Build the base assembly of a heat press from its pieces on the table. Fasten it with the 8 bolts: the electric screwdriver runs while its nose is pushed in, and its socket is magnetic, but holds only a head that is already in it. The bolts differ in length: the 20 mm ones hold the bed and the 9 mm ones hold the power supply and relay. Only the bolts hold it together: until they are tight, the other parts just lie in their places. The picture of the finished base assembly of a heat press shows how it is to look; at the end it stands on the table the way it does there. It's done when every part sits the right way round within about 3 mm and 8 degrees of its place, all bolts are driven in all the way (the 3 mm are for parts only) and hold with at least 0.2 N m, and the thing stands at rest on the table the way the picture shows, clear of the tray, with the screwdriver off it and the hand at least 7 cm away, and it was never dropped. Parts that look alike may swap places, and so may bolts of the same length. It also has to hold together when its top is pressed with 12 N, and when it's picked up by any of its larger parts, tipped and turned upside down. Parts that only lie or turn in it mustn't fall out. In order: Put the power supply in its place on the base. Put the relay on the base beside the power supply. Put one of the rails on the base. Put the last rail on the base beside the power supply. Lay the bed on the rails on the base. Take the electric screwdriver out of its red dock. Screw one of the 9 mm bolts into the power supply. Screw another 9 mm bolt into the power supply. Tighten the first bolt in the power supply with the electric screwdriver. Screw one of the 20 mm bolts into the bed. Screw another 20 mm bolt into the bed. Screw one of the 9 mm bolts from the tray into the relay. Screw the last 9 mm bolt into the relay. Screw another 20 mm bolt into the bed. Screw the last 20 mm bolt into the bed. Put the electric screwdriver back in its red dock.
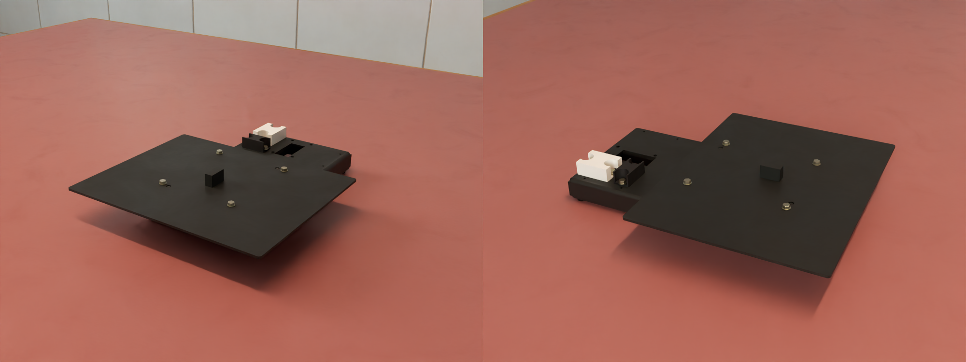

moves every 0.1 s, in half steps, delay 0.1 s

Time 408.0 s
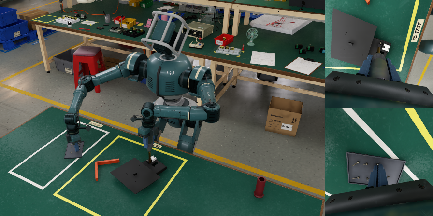C532 R373800613500600500547500412001e381730686 L480764579499600501563500578037e555709572

hold
hold
hold
hold
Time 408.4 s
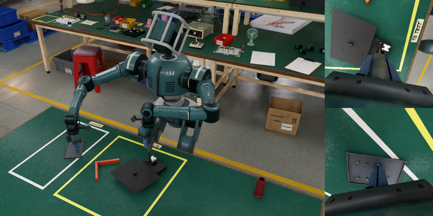C532 R373800613500600500547500412001e381730686 L480765579500600501563499578037e555709572

L501510498
hold
hold
hold
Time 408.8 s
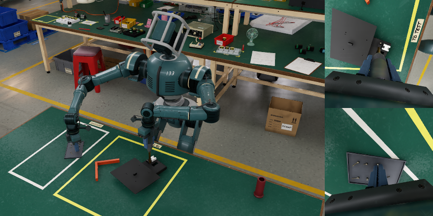C532 R373800613500600500547500412001e381730686 L480765579500600501563499578037e555709572

L500510500
hold
hold
hold
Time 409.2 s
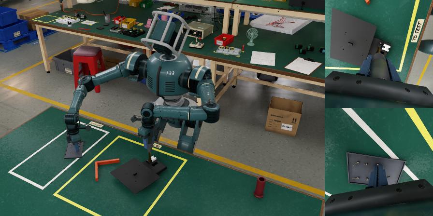C532 R373800613500600500547500412001e381730686 L480765579500600501563499578037e555709572

hold
hold
L501510498
hold
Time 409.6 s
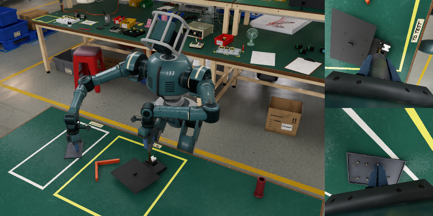C532 R373800613500600500547500412001e381730686 L480765579500600501563499578037e555710572

hold
hold
L500510500
hold
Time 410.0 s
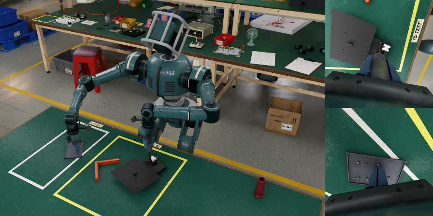C532 R373800613500600500547500412001e381730686 L480765579500600501563499578037e555710572

hold
hold
hold
hold
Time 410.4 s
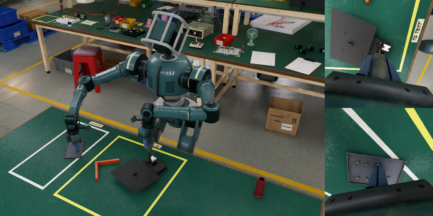C532 R373800613500600500547500412001e381730686 L480765579500600501563499578037e555710572

hold
L501504498
L500502500
L500500500
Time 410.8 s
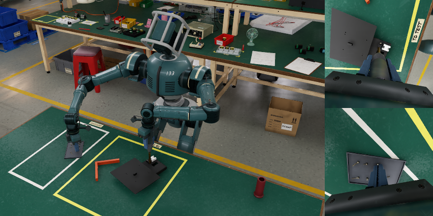C532 R373800613500600500547500412001e381730686 L480765579500600501563499578037e555709572

L500500500
hold
hold
hold
